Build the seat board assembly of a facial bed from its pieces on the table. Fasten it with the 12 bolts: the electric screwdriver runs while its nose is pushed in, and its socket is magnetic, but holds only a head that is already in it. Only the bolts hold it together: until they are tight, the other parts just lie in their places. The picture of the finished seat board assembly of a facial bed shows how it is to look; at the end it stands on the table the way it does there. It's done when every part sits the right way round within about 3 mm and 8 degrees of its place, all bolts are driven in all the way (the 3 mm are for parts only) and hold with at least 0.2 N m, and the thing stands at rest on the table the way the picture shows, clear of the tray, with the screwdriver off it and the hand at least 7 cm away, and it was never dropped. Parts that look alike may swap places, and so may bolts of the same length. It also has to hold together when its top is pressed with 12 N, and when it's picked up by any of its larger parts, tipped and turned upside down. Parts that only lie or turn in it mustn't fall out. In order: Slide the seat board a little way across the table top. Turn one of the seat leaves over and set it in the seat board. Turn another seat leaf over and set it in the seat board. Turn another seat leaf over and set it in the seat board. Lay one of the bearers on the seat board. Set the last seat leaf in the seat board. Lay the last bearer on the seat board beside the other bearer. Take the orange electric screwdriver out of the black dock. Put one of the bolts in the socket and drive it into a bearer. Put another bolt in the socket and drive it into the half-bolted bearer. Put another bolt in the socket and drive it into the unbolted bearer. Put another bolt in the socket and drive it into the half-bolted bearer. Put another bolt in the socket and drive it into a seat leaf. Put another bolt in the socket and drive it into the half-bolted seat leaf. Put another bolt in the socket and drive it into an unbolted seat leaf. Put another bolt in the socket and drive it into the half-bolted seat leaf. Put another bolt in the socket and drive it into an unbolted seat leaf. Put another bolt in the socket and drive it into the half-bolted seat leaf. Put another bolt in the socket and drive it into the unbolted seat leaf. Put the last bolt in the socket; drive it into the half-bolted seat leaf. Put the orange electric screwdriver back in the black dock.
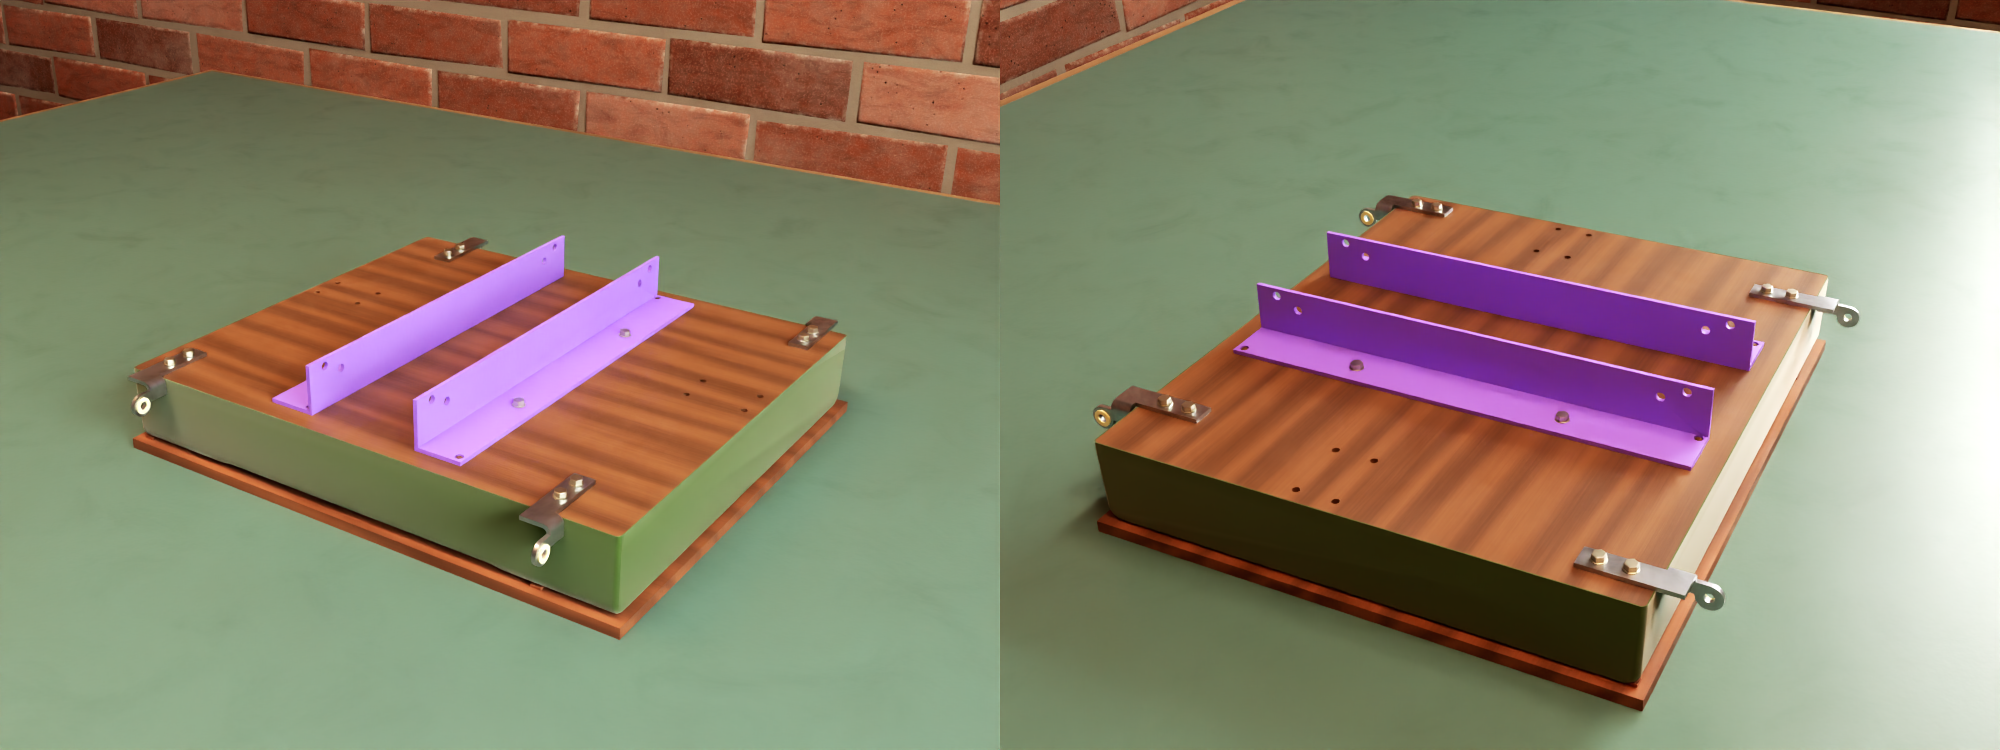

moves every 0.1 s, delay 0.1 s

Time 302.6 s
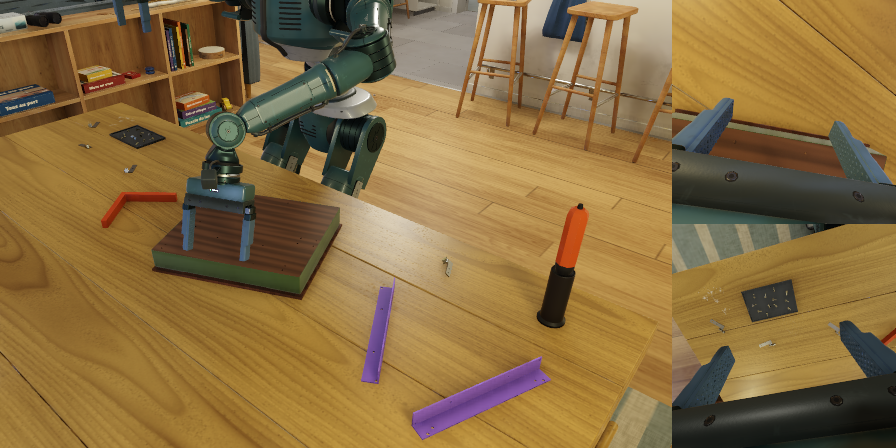C532 R368587636501600500574499433110e367565705 L448644455489592463404500528100e517571510

L499508500500499500500
L498516500
L498521500
L498524501
L499523502
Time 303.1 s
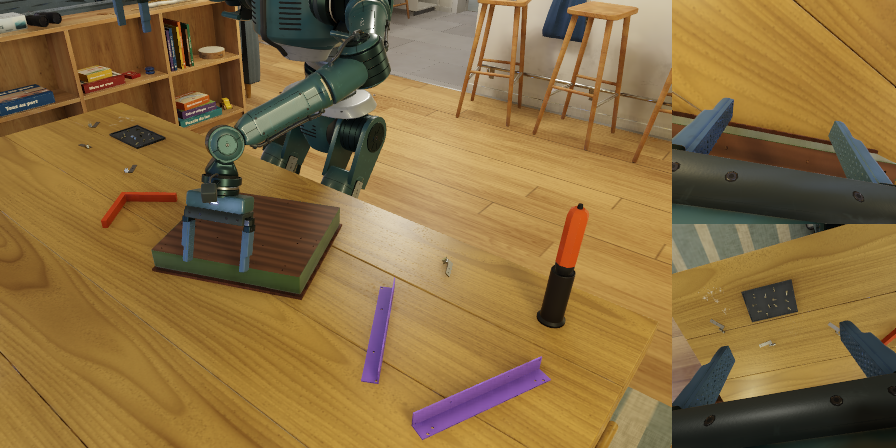C532 R368587636501600500574499433110e367565705 L447652455489592463404500527100e514574511

L501519504
L503513506
L504506509
L506502512
L507500514
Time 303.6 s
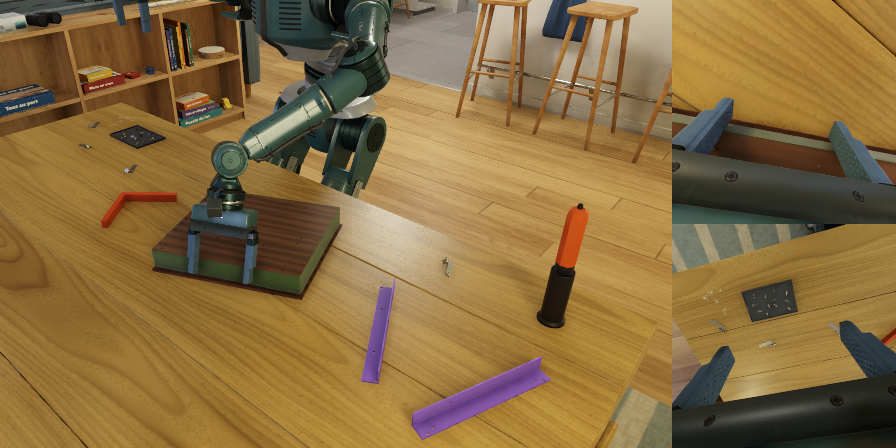C532 R368587636501600500574499433110e367565705 L448659458489592462404500527100e514578511

L509500519
L510500520
L509501519
L508501518
L509501518
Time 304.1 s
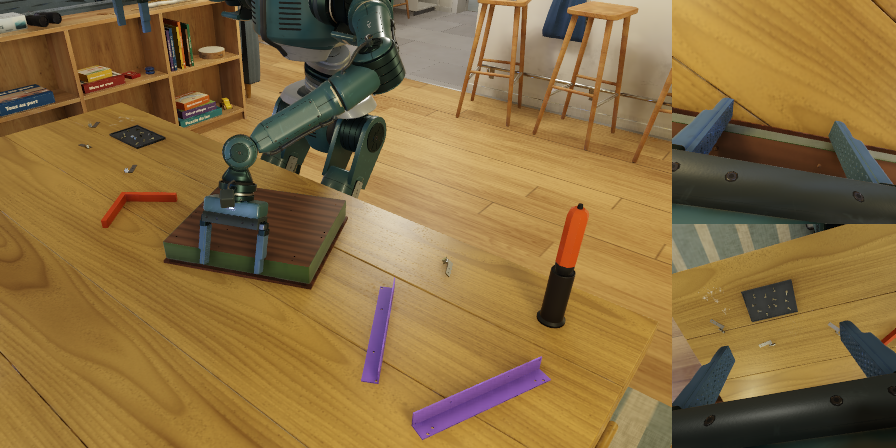C532 R368587636501600500574499433110e367565705 L453659466489592462404500526100e521576511

L510501519
L510501519
L510500518e511495500
L509500517
L507500514
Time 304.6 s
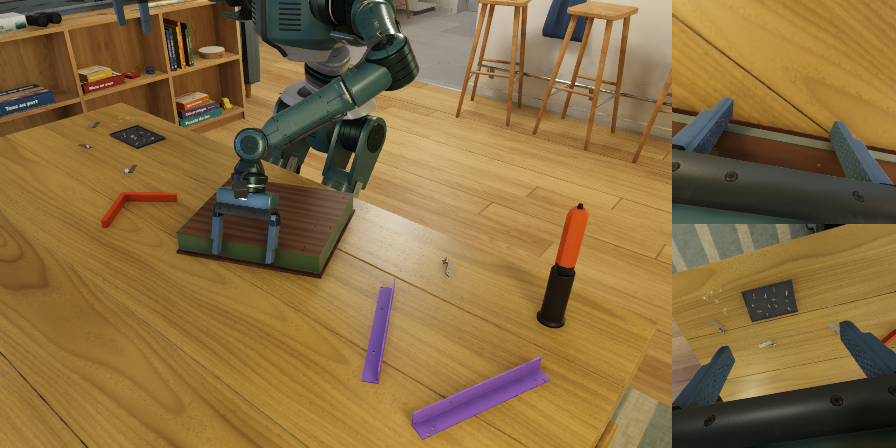C532 R368587636501600500574500433110e367566705 L457659474489592462404500526100e527574511

L505500510
L503500507
hold
hold
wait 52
R500502499500502500490 L501500503
